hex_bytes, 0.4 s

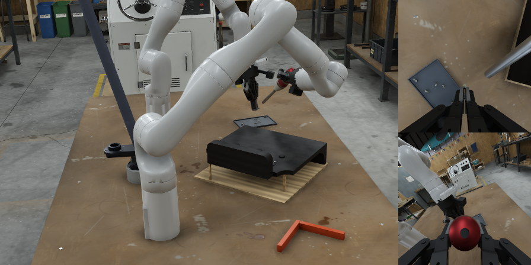R 279 572 1822, -26 27 93, 89 43 13, 37. L 177 709 1963, 16 97 -20, -35 -13 -93, 2. Camera 814, -2 38 92, 100 4 0

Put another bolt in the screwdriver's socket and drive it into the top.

800800800800800800AD98388317D27F97DBB95FD3
